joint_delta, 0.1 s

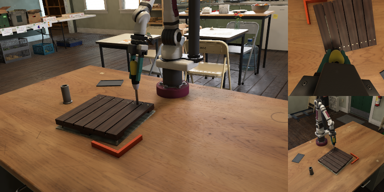R joints -2 -2 139 -15 35 9, 288 -2 172, 23 -5 -97, -18 -98 1, 33. Camera 1049 673 506, -71 -59 -38, -62 78 -7

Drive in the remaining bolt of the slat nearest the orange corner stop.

R501503505504488503467
